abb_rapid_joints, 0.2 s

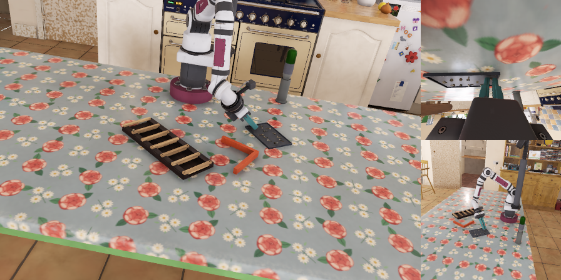R joints -21 52 115 41 62 9, 201 254 19, -50 52 -69, -80 -59 13, 6. Camera 1395 191 644, -86 -6 -51, -13 98 12
MoveAbsJ [-21.3,51.8,115.0,41.0,61.6,9.2], vmax, fine, tool0;
g_MoveTo 6.1;

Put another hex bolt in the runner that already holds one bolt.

MoveAbsJ [-21.4,51.5,115.1,41.0,61.4,9.4], vmax, fine, tool0;
g_MoveTo 5.5;
